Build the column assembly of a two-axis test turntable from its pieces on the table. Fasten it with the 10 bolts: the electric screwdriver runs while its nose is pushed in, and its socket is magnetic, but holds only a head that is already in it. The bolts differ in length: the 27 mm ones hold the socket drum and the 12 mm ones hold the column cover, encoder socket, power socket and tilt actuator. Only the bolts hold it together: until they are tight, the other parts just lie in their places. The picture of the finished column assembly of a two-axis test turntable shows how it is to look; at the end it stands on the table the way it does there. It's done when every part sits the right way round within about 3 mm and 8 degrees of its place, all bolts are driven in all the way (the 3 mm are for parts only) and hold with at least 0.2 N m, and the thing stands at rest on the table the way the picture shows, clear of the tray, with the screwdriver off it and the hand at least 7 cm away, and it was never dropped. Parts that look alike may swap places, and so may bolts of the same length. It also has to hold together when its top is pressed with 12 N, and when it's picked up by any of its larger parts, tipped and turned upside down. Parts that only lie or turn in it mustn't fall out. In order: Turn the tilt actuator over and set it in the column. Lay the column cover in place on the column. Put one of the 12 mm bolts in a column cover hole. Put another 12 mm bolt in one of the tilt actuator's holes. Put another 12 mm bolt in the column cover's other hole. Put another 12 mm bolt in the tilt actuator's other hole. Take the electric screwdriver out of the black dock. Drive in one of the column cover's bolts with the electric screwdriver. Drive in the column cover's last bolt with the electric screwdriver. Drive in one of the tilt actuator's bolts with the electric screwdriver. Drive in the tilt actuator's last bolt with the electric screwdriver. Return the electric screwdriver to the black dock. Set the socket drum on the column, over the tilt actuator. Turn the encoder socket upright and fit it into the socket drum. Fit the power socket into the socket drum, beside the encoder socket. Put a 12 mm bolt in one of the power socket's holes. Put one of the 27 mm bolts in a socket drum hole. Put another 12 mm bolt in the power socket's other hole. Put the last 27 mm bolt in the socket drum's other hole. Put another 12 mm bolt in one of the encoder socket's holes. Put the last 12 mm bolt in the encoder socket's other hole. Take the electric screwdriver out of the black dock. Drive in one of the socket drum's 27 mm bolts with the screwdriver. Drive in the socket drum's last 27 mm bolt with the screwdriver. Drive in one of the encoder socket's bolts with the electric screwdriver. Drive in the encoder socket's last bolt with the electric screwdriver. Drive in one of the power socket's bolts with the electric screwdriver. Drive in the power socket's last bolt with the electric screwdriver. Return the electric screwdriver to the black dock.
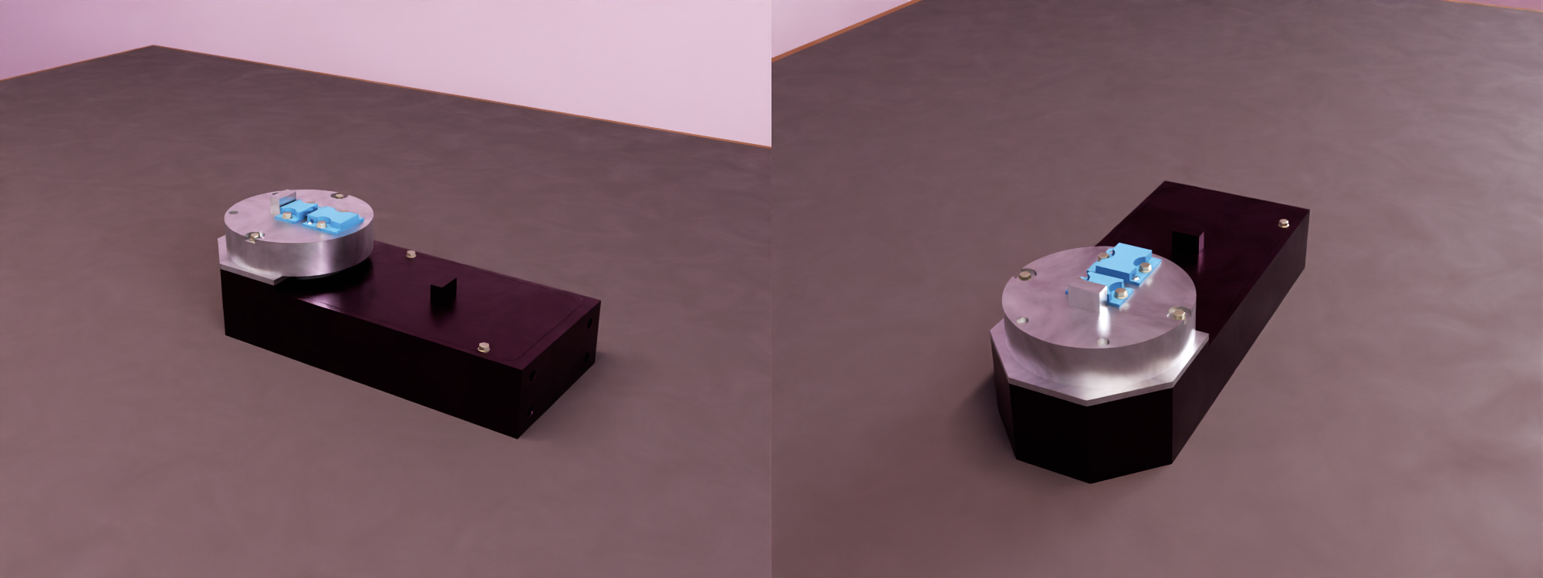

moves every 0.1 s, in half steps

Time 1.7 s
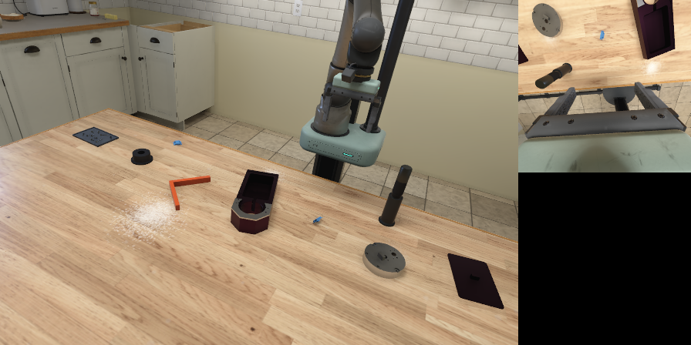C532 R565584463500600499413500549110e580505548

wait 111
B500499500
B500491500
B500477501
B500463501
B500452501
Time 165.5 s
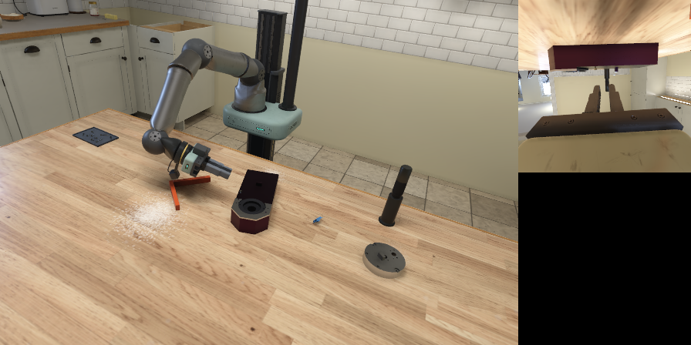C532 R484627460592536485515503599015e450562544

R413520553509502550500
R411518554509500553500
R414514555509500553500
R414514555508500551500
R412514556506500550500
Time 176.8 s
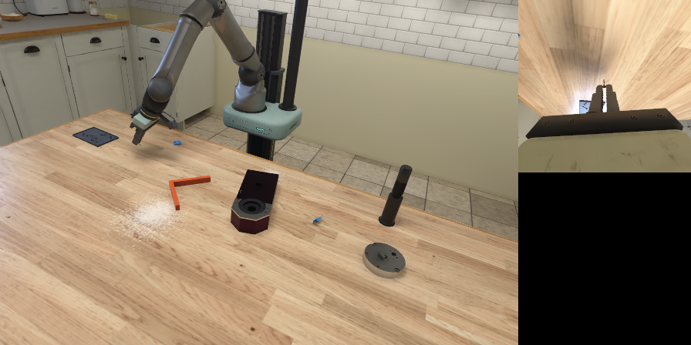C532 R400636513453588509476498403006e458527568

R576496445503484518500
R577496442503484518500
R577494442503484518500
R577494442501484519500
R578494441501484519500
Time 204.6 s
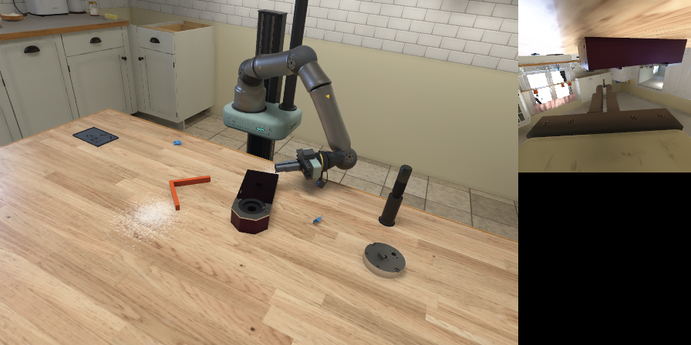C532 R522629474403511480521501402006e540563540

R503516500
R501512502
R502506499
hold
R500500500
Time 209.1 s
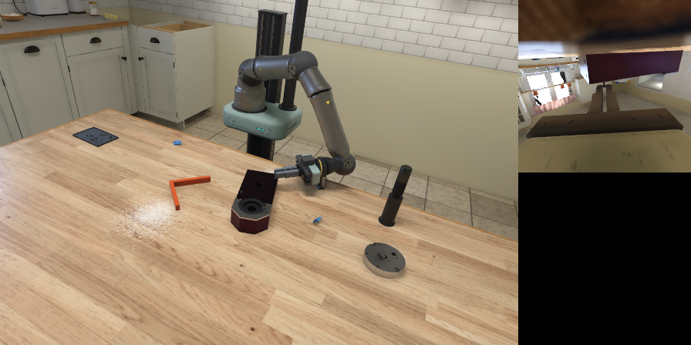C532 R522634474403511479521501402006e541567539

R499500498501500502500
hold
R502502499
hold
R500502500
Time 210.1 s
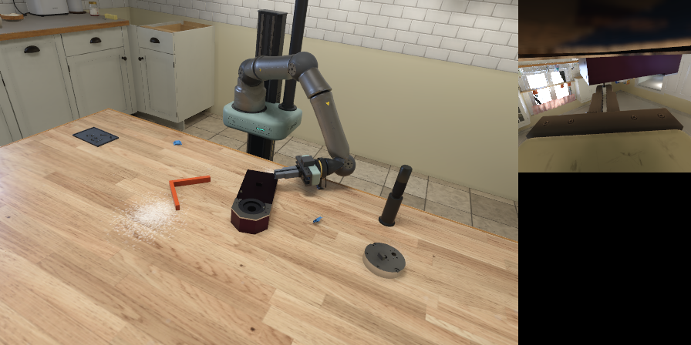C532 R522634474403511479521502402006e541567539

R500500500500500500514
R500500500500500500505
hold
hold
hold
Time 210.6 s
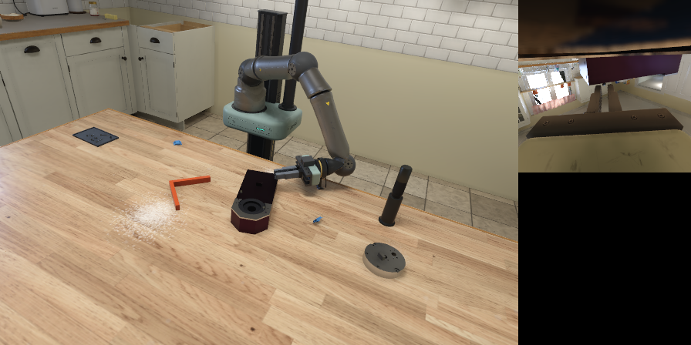C532 R522634474403511479521502402011e541567539

hold
hold
hold
hold
hold
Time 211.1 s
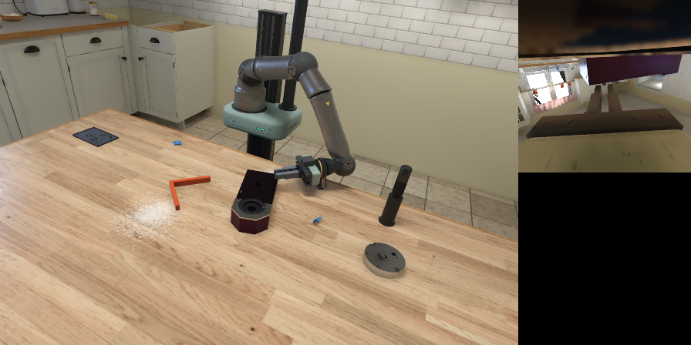C532 R522634474403511479521502402011e541567539

hold
hold
hold
hold
hold
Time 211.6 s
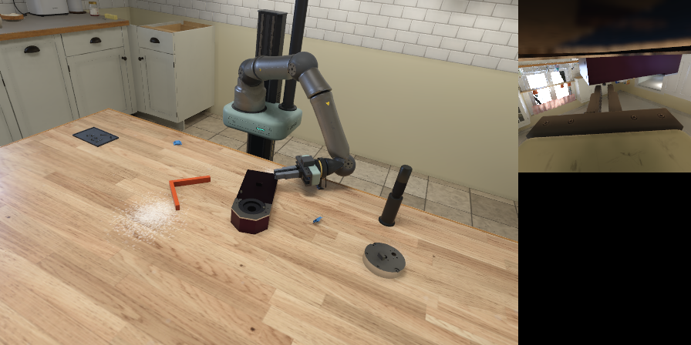C532 R522634474403511479521502402011e541567539

hold
hold
hold
hold
hold
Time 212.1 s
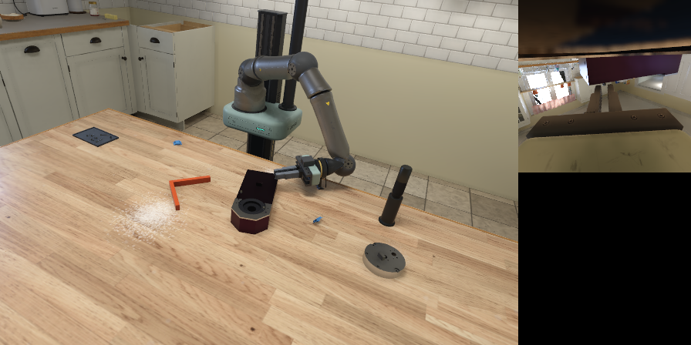C532 R522634474403511479521502402011e541567539

hold
hold
hold
hold
hold
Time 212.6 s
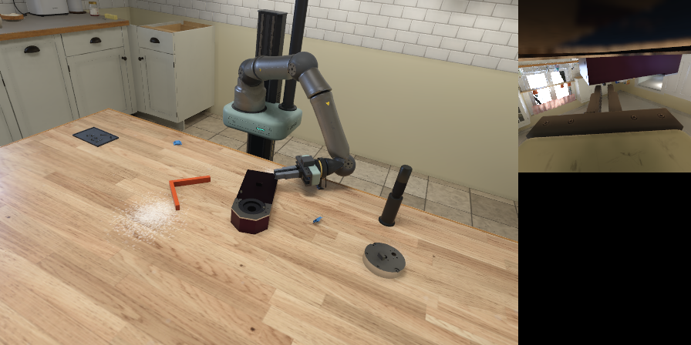C532 R522634474403511479521502402011e541567539

hold
hold
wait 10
R500496500
R500492500
R501486502
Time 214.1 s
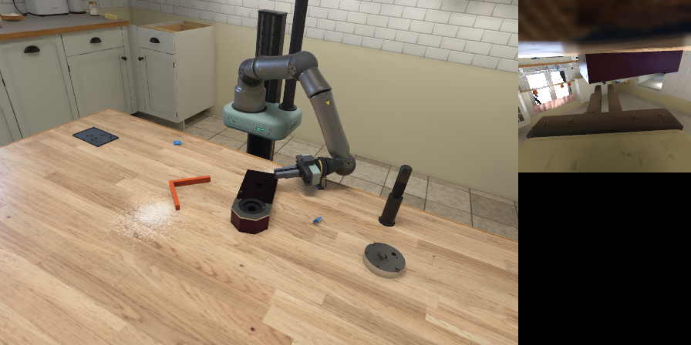C532 R522634474403511479521502402011e541567539

R500478503
R497472502499500498500
R492470503499500498504
R477476509501502494500
R459484515500506490500
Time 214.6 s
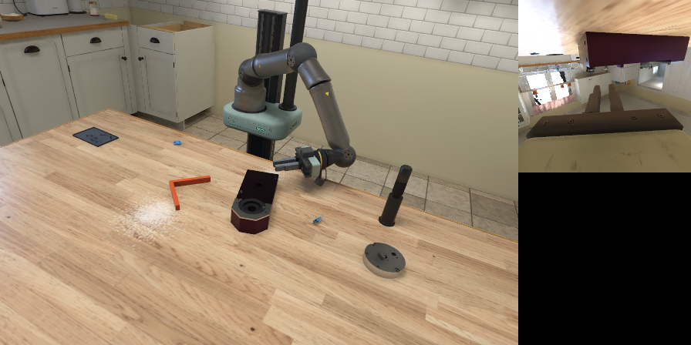C532 R520627475403513480521501402015e538559541

R435494522502508486500
R419504529502508482500
R410508533502508479500e432446505
R409510534502510479500
R410510533501510477500
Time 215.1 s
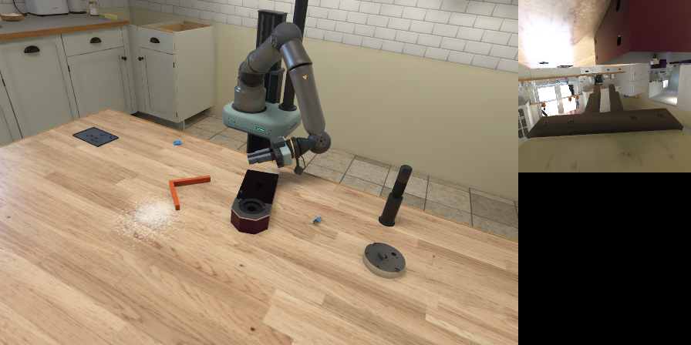C532 R497627483405530488513500401015e523545543

R415510532499510478500
R413510533499510478500
R411510534501510477500
R410508536501510477500
R410508536499508478500
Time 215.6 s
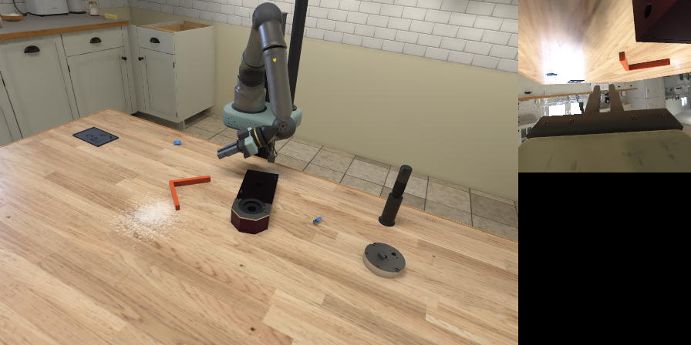C532 R472630493413549496503498400015e506533548

R411508534498508480500
R414508535498510480500
R415508537499510478500
R415506537498508477500
R415508537496508478500
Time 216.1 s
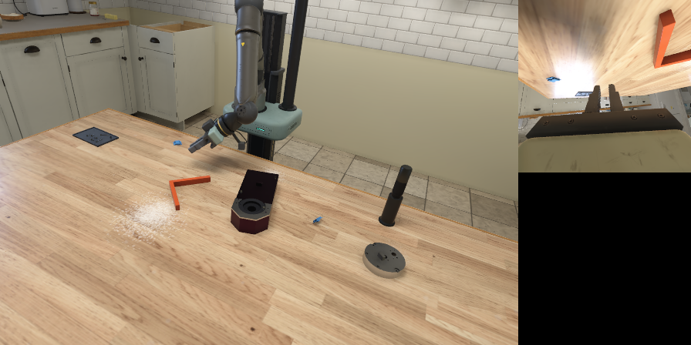C532 R447632503425566502494496400015e490525557

R416512534498508480500
R414512528498508480500
R413512526495508479500
R414510528495508479500
R415506529495508479500
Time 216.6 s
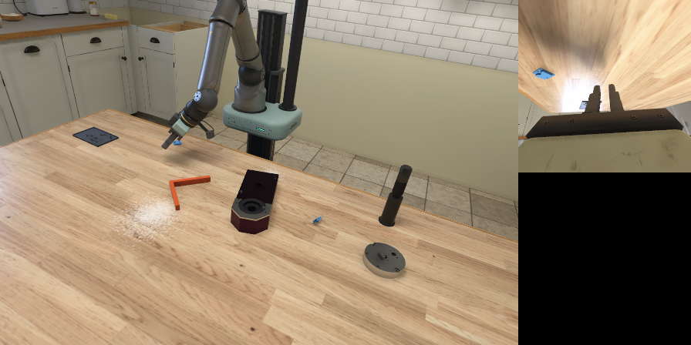C532 R422636511440580504485494401015e475522564

R415506529495508479500
R416508527495508479500
R416510527495506479500
R415508529492506479500
R413506531492508479500
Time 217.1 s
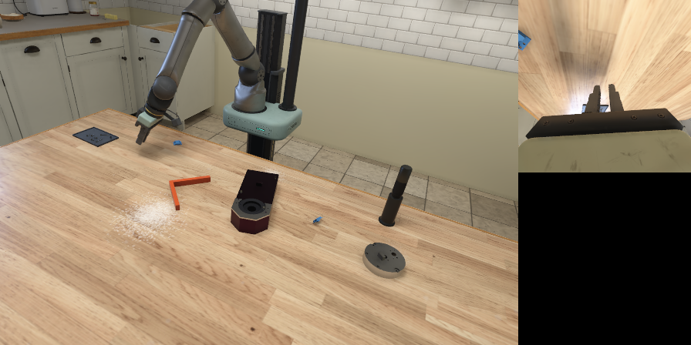C532 R398638519458591503477492403015e457524573

R413506531493508480500
R413506531493508480500e421528547
R412504529492506481500
R411506530490506480500
R414508528490508480500
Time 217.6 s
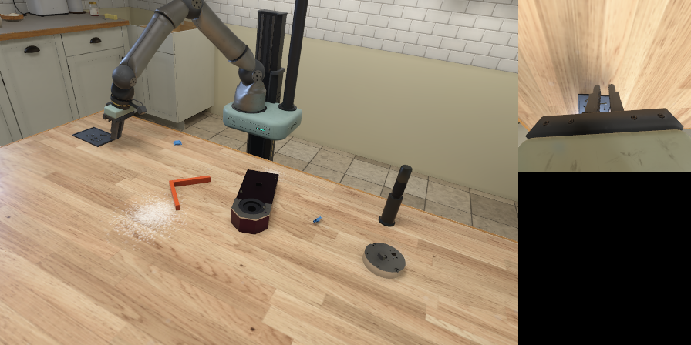C532 R373640528476597498468490406015e436533585

R412506529492508481500
R413506531492506481500
R421508530492506481500
R431510528492506486500
R450516519493504490500
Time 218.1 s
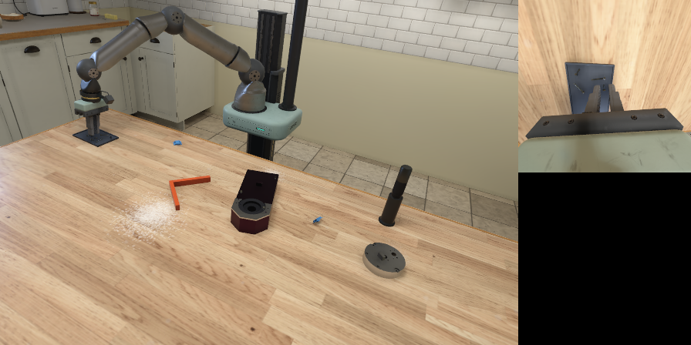C532 R350642536493599492460490409015e419549594

R469520512495502494500
R485520506
R494514502
hold
R500502500
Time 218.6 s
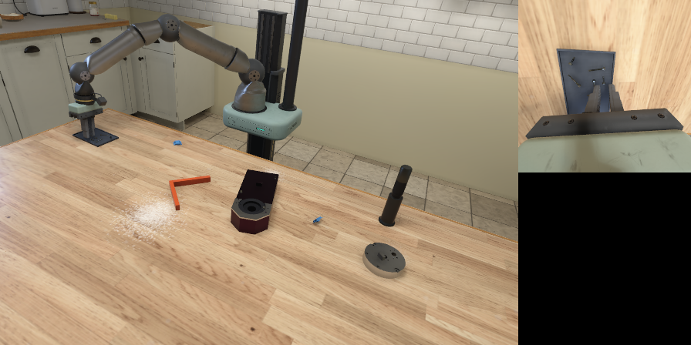C532 R345646538496599490459489409015e415555595

hold
hold
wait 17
R500500500500500500496
R499504498500502500500
R499506498500506500500
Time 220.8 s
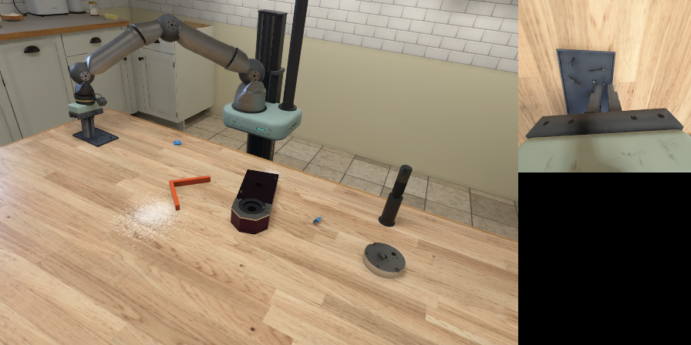C532 R345646538496599490459489409011e415555595

R498508501500506500500
R498510501500504500500
R500512500
R500508497
R500506500
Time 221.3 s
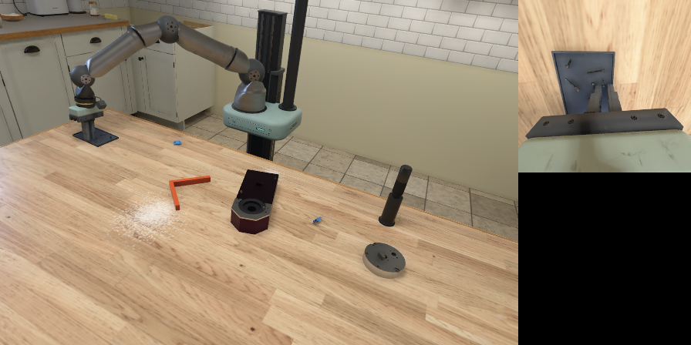C532 R345649538495599490456489411011e415556594

hold
hold
R500504500
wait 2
R500502500500500500489
hold
R501506504
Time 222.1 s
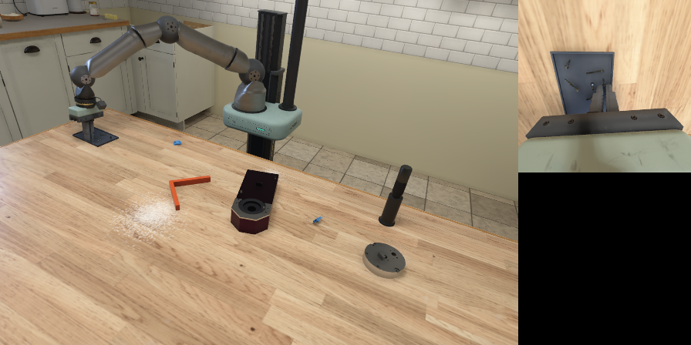C532 R345649538495599490456488411005e415556594

hold
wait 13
R500504500
R500500500
R500494500
R501484502
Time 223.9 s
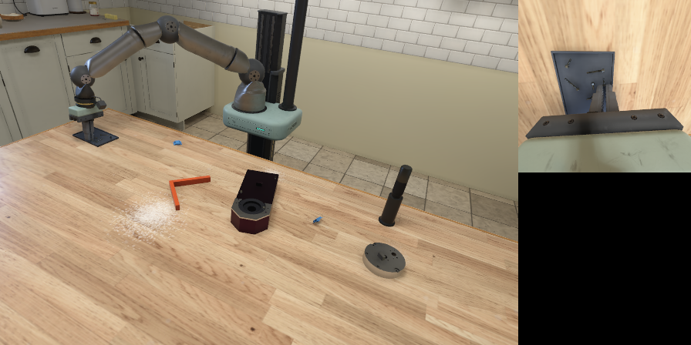C532 R345649538495599490456489411005e415556594

R503476500
R502472499500504500500
R505472494500510500500
R513476488500520500500
R524482482502534499500
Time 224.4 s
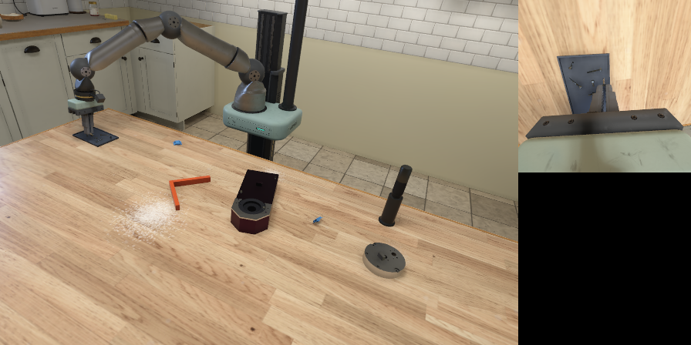C532 R347642537494599490448488415005e418551594

R537488476502550499500
R547492469500562500500
R554496466500568500500
R557498463500570500500
R557496463500572500500
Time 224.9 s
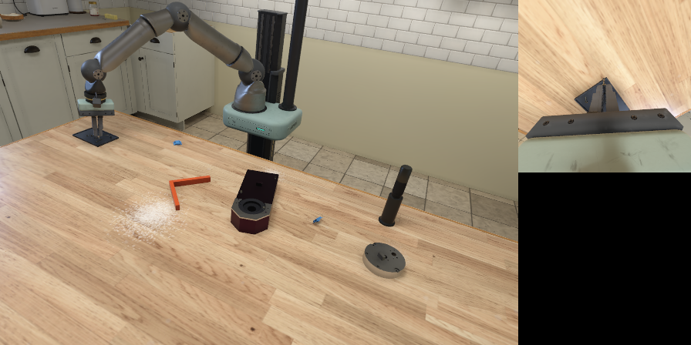C532 R361640529490599495410489459005e428542584

R556496465500572500500
R554494466500572500500
R554494466502570499500
R555494463502570499500
R558498461500572500500
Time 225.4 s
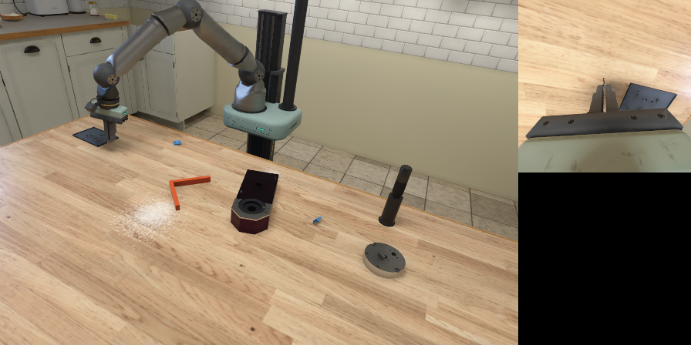C532 R378638519489599502404489526005e440538571

R559496462500570500500
R559496462502568499500
R564498459505566496500
R573500454505562494500
R581498451506558491500
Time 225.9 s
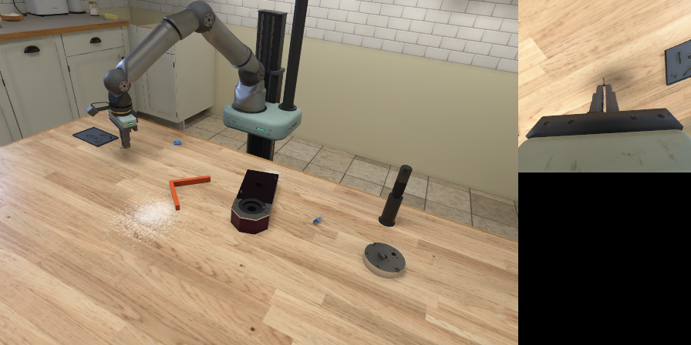C532 R397637507496599510439490579005e451539559

R586496448506554488500
R586496445506552488500
R586498445505554486500
R583498445504554485500
R582498443502552486500
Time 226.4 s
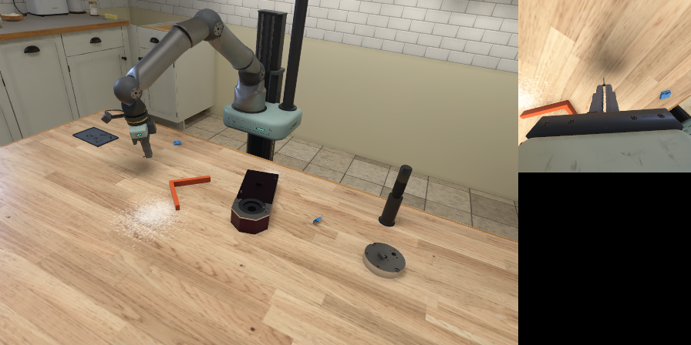C532 R421636491514598513486489598005e458543550

R585496441499552486500
R585492441499554486500
R583494440498554484500
R583494437494550482500
R583492440492542479500
